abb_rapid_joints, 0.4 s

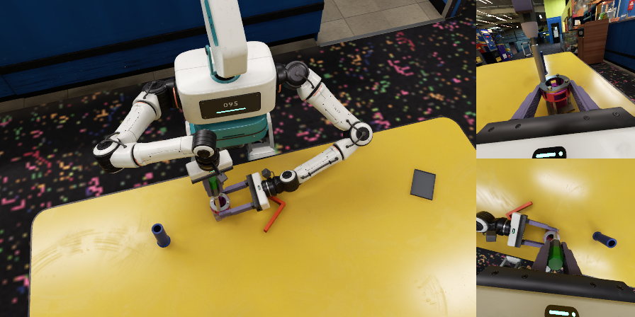R joints 104 29 -77 104 -73 106 -114, 396 -97 217, 1 1 -100, 22 -98 0, 28. L joints 51 43 -84 113 127 -16 106, 368 -88 55, 6 -97 -22, -100 -6 0, 72. Torso joints 250. Base. Camera 1045 -69 1379, -54 5 -84, 16 99 -5
T_ROB_R: MoveAbsJ [103.9,29.4,-76.6,104.2,-73.0,105.8,-114.1], vmax, fine, tool0;
T_ROB_R: g_MoveTo 27.8;
T_ROB_L: MoveAbsJ [51.2,42.8,-83.7,112.6,126.9,-16.2,106.3], vmax, fine, tool0;
T_ROB_L: g_MoveTo 71.7;
Set_torso [249.8];
Set_base [0.0,0.0,0.0];

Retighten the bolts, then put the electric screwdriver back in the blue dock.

T_ROB_R: MoveAbsJ [103.3,29.6,-77.1,104.7,-73.5,105.5,-114.2], vmax, fine, tool0;
T_ROB_R: g_MoveTo 17.8;
T_ROB_L: MoveAbsJ [51.4,42.8,-84.0,112.6,126.7,-16.1,106.5], vmax, fine, tool0;
T_ROB_L: g_MoveTo 65.7;
Set_base [0.0,0.2,0.0];
